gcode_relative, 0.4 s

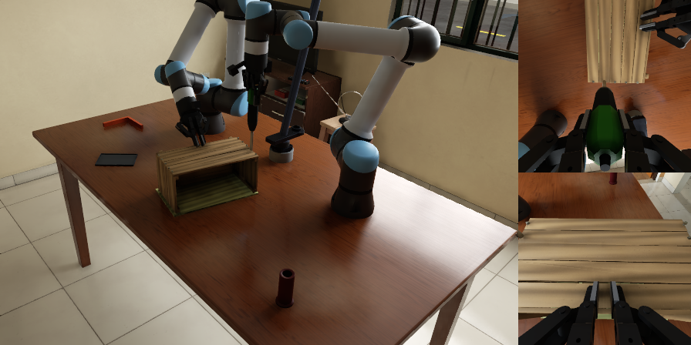R 390 -34 943, 14 70 -70, 98 -19 0, 14. L 261 102 1115, 1 0 -100, -20 -98 0, 33. Camera 1223 1163 1638, -60 -63 -49, -74 67 4

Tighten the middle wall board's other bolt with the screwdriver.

T2 G91 G1 X0.2 Y-0.1 Z11.2 A0.0 B0.0 C0.0 S22.9
